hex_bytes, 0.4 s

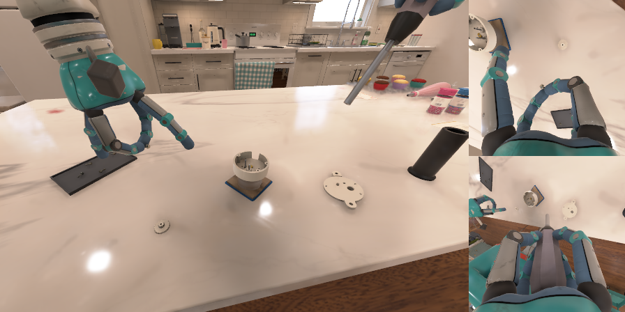R 247 -40 302, -43 89 -17, 74 24 -63, 25, tips 0 -19 123, 20 0 123, 0 20 123, -18 0 122. L -143 143 224, 18 98 2, -8 4 -100, 0, tips 0 5 111, 75 0 122, 0 -6 111, -75 0 122. Base. Head -5 35. Camera 262, 0 57 82, 100 0 0

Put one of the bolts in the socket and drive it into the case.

5AE48E9B899E58670FEC080080080080080080080D8008008008008008617F381E899B717EAFFF800800800800800800800800800800800800800800800800800
